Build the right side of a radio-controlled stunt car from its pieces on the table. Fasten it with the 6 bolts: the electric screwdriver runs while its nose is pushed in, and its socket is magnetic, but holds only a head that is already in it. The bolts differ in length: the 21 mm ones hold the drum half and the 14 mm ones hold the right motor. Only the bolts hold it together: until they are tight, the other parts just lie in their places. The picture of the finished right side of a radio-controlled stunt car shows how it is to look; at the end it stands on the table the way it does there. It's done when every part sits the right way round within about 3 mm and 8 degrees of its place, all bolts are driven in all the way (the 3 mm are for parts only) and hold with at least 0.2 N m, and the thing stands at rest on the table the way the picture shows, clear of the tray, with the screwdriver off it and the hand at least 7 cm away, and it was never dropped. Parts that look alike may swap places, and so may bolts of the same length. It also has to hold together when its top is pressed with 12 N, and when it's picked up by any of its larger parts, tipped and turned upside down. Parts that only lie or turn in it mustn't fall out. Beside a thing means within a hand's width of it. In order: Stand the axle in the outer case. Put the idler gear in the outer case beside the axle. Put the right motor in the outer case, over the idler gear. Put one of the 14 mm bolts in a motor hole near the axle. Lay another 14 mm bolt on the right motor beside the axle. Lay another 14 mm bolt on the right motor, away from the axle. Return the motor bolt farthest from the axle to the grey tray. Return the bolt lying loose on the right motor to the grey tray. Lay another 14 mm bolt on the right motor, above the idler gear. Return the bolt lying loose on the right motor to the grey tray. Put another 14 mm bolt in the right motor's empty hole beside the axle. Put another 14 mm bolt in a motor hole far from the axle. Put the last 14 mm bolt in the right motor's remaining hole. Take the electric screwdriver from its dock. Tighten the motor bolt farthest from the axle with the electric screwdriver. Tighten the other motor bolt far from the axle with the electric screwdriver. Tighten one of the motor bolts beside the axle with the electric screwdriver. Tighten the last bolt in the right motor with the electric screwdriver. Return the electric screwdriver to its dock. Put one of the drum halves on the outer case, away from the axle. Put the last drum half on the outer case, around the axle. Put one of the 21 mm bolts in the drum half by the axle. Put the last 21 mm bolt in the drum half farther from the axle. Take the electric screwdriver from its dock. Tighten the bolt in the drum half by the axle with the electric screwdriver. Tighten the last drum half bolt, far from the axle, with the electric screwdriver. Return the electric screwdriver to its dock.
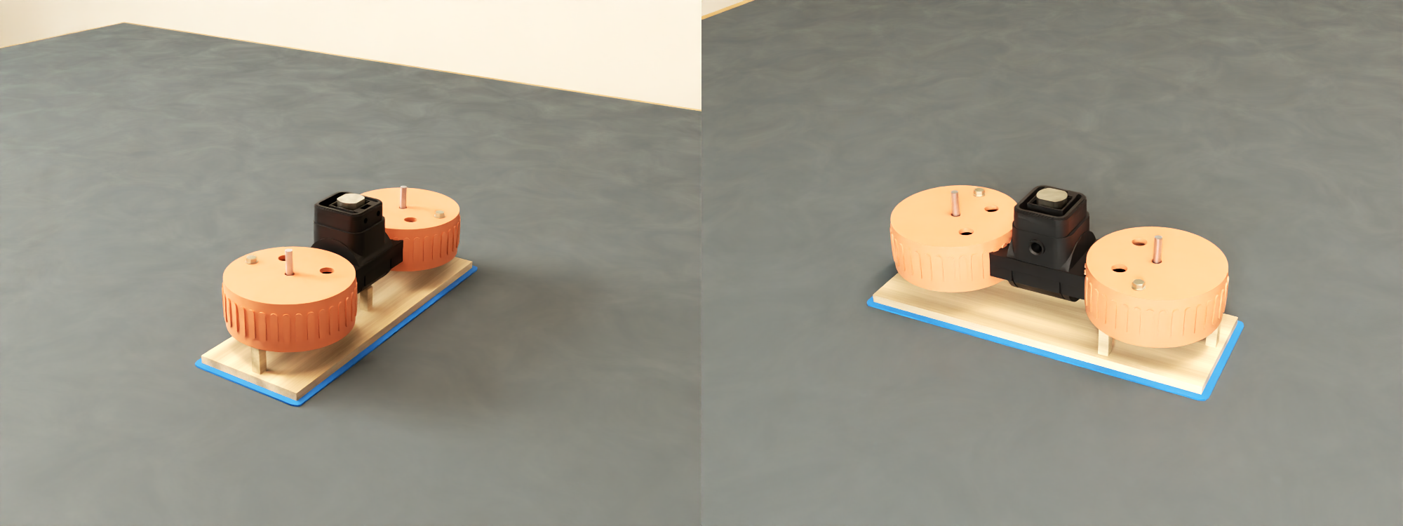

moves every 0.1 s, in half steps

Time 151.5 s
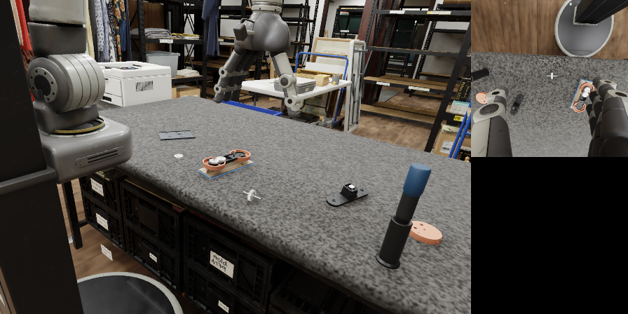C524 R513534413500600500420500560152t500408676i530590678m500590678r470590678e419435413

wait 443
Ri500506497r500506497
Ri500517492r500517492
Ri500522488r500522488
Ri500522487r500522487
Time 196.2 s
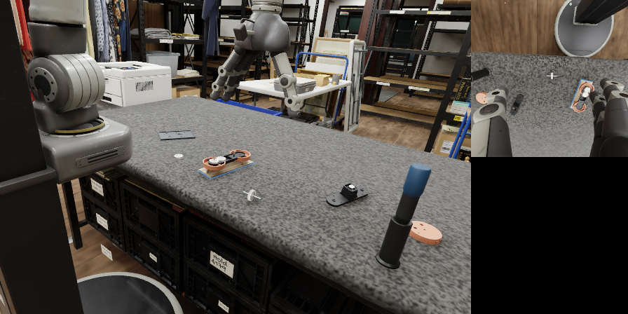C524 R513534413500600500420500560152t500408676i530605671m500590678r470605671e419435413

Ri500517488r500517488
Ri500512490r500512490
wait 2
Ri500503497r500503497
Ri500503497r500503497
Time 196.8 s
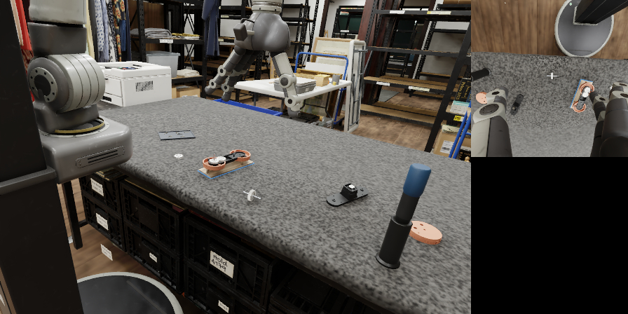C524 R513534413500600500420500560152t500407676i530618662m500590678r470618662e419435413

Ri500506495r500506495
Rt500501500m500499500
R500500500500504500500t500503501i500505495m500495502r500505495
R499500502503508499500t500507503i500499500m500489504r500499500
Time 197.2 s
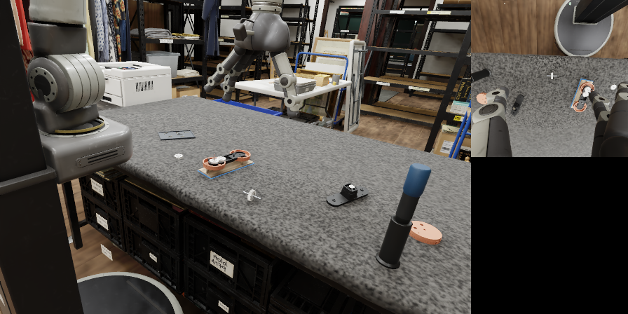C524 R513534413500600501421500562152t500409676i530623659m500587679r470623659e419435413

R501502503505516496500t500515505i500496504m500476506r500496504
R502502505506524494500t500521506i500492506m500467506r500492506
R500504509508532493500t500523505i500492506m500465503r500492506
R499506511511542492500t500520503i500492506m500471500r500492506
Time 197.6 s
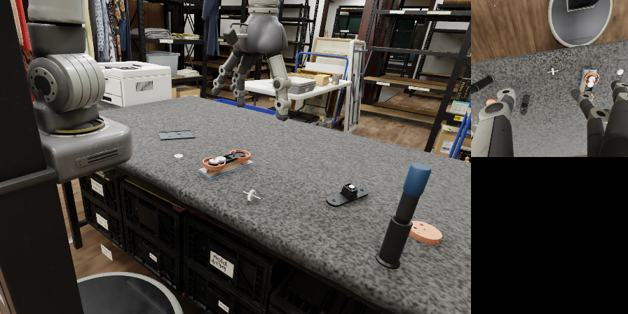C524 R513535415505600505436499577096t500431683i530615665m500550686r470615665e416434414

R500506512511550488500t500514500i500492505m500484498r500492505
R499506513510554485500t500515497i500492505m500483494r500492505
R499506515510556482500t500501493i500513490m500515493r500513490
R499508515508558482500t500506493m500513495
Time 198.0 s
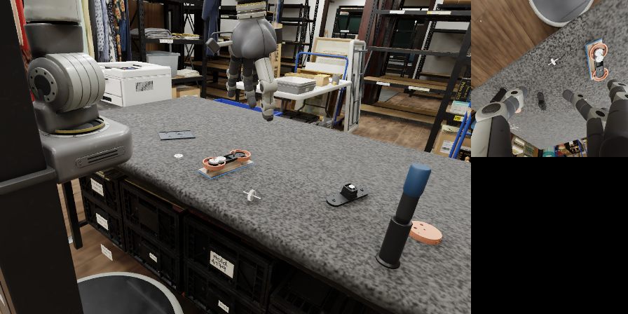C524 R514537418519598508474498596076t500443679i530616664m500542680r470616664e409434416

R500508516505558482500t500501495i500513490m500517498r500513490
R499506518505556482500t500497497i500505496m500498499r500505496
R499506518503554481500t500503499e461504529
R499506518499552481500t500506500
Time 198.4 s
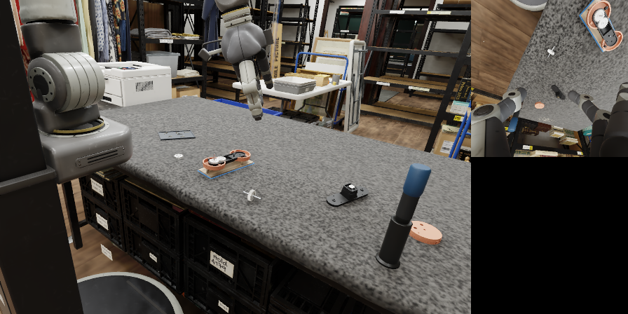C524 R514538421534594499517495599077t500445676i530625657m500546678r470625657e400434421

R500506516498552483500t500512500m500495500
R500506516497548485500t500512500m500494500
R500506512496542486500t500512500m500490500e493504530
R502504513497534489500t500511500m500495500
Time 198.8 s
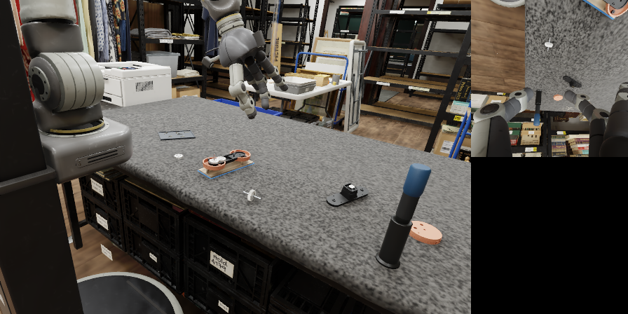C524 R514539424541590483549494587056t500458676i530625657m500538678r470625657e397435427

R501504507497524494500t500505500m500495500
R501502503497514496500t500505500m500495500
R501500503499508497500t500503499m500494499
R499500502t500511497i500496503m500484496r500496503
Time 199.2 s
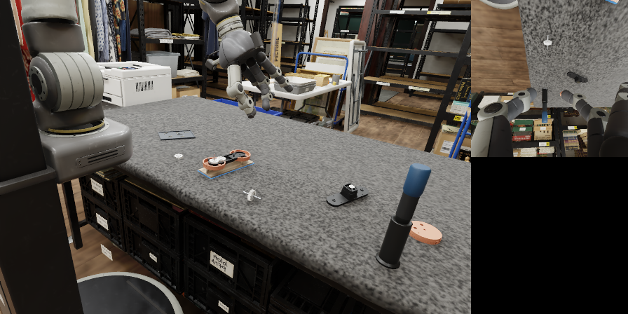C524 R514540425541588478557494582044t500464676i530625657m500532677r470625657e397436429

Rt500518495i500492506m500475492r500492506
Rt500515496i500493506m500481494r500493506
Rt500494502i500505496m500512504r500505496
hold
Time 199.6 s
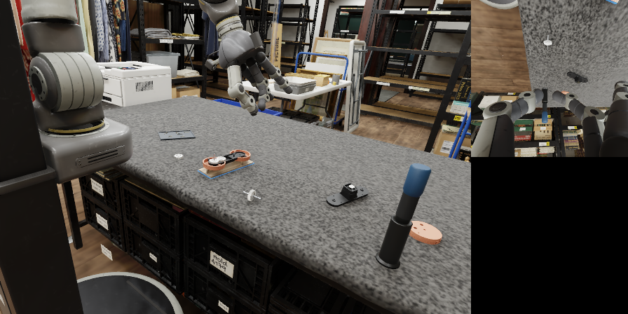C524 R514540424541588478557494582025t500473674i530622660m500521675r470622660e397436430

hold
R500502500
R500508500e503508495
R500518500e501518494
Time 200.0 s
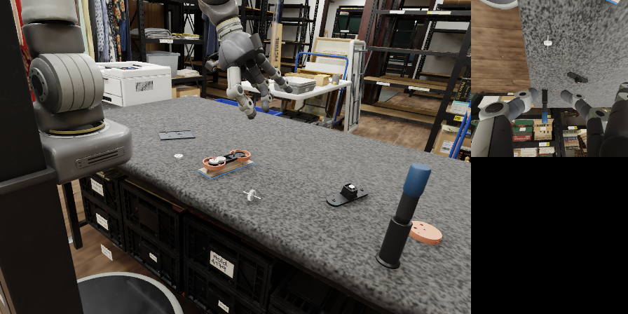C524 R514541424541588478557494582043t500466676i530625657m500532678r470625657e397436429

R500528500e501530498
R501536498e499538502
R501544498e499548502
R500552500e500556500
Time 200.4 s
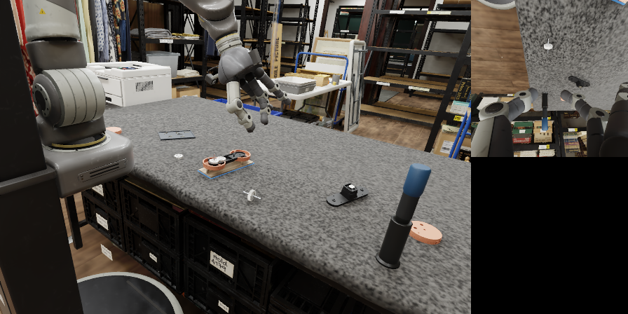C524 R514550424541588478557494582043t500466676i530625657m500532678r470625657e398444429

R499560502e498564499
R500566500e496574498
R503568499e495586497
R502570501e489598494
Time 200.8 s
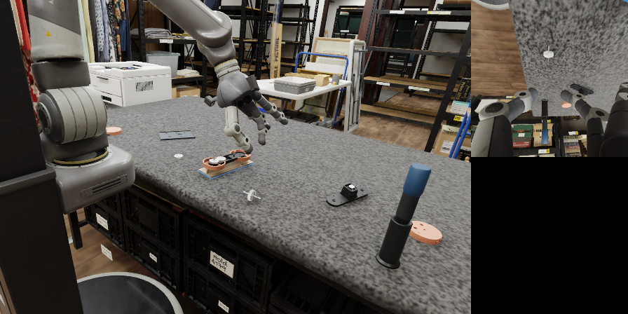C524 R514565424542588478557493582043t500466676i530625657m500532678r470625657e399454430

R502572501e484610491
R502572501e480620487
R502568501e475630484
R502564501e469636481
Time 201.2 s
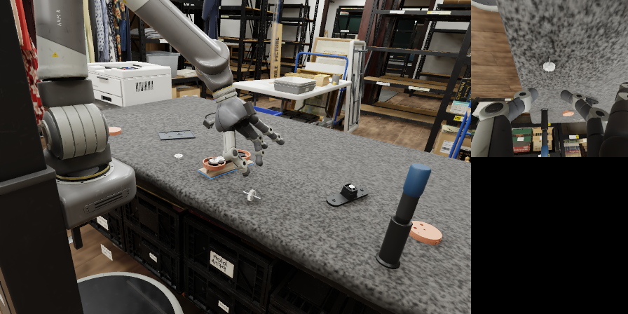C524 R514580424542588478557493582043t500466676i530625657m500532678r470625657e402464432

R504558500e465640476
R504554500e463642473
R504546500e461638472
R504536500e459630471
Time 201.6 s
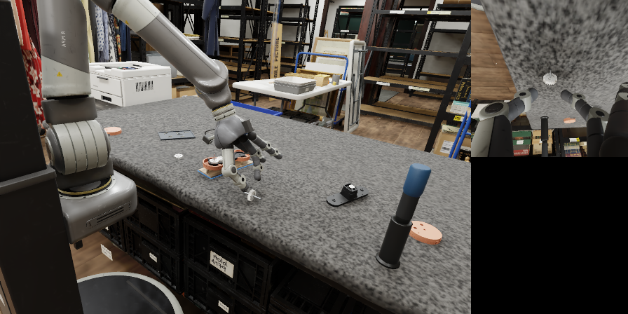C524 R514591424543588479557492582043t500466676i530625657m500532678r470625657e402474432

R504526500e461618472
R504516500e463602475
Re469582478
Re476564482
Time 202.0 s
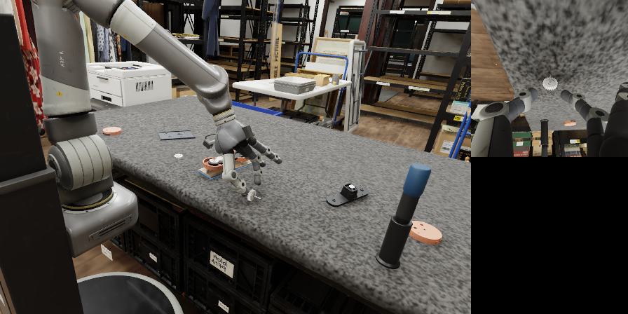C524 R514593424542588478557493582043t500466676i530625657m500532678r470625657e399484430

Re484544487
hold
R500500500
hold
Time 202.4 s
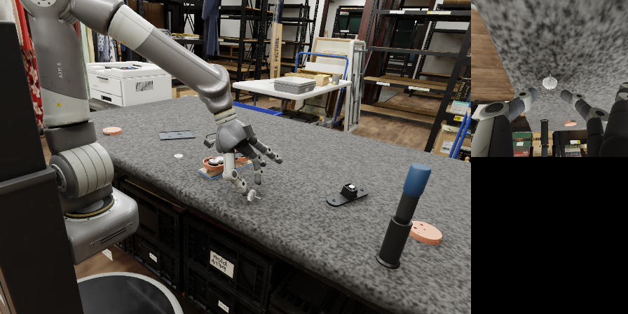C524 R515593424541588478557494582043t500466676i530625657m500532678r470625657e397490429

hold
hold
hold
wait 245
R500504500
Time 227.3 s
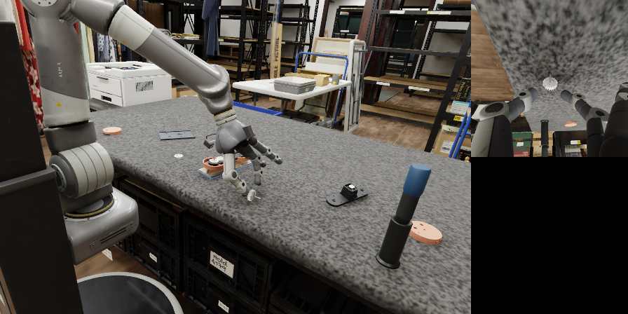C524 R515594424541588478557494582043t500466676i530625657m500532678r470625657e397490429

R502508501
R502514501
R502520501
R501524503498500499500
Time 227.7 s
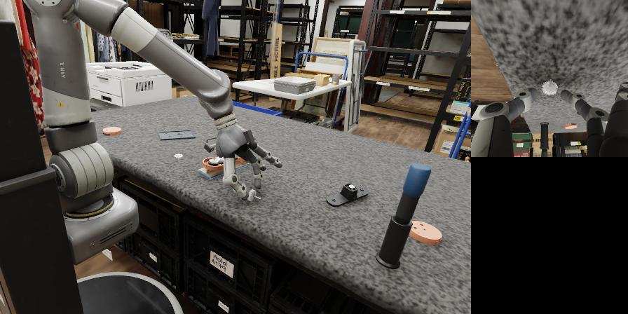C524 R515597425541588478557494582043t500466676i530625657m500532678r470625657e400489428

R502524501
R502520501
R502514501
R500508500
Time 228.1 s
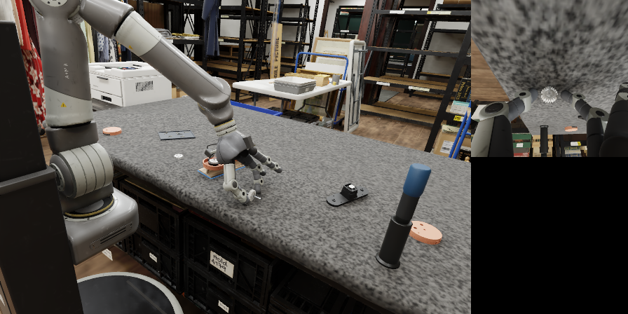C524 R515601425542588477557494582043t500466676i530625657m500532678r470625657e403489427

R498506499
hold
hold
R500504500502502501500t500499501
hold
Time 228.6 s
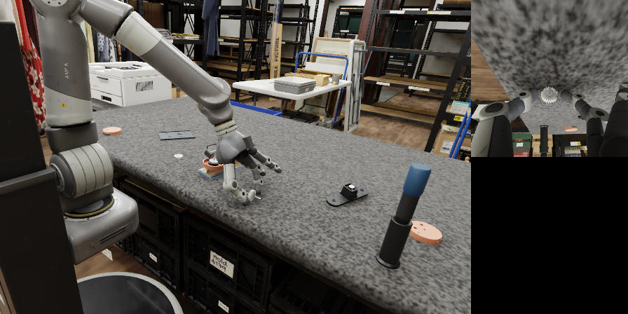C524 R515601425541588477557495582043t500466675i530625657m500532678r470625657e403489426

hold
Rm500499500
Rt500501500m500497499
Rt500507498i500497502m500489497r500497502
Rt500512497i500494506m500482495r500494506
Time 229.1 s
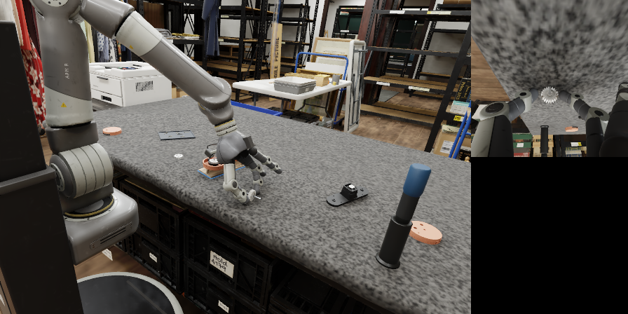C524 R515601425541588476558495582034t500467675i530623659m500525676r470622659e404489426

Rt500514496i500493506m500481494r500493506
R500504500t500518495i500492506m500479492r500492506
Ri500492506m500480492r500492506
Rt500523492i500492506m500471487r500492506
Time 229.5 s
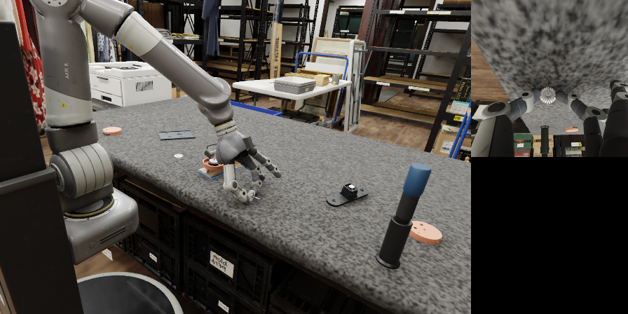C524 R515601425541588477558495581026t500471674i530613666m500521675r470613666e404489426

Rt500524492i500492505m500469486r500492505
Rt500525491i500492505m500468485r500492505
Ri500492505r500492505
Rt500524491i500492504m500469486r500492504
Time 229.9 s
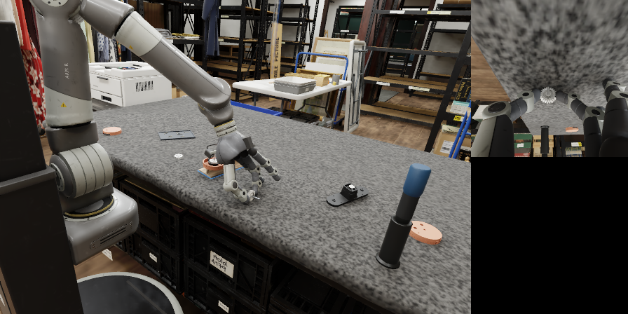C524 R515601425541588476558495581025t500472674i530604672m500521675r470604672e403489426

Rt500523492m500470487
Ri500496502r500496502
Rt500522492i500495502m500470487r500495502
Rt500521493m500471488
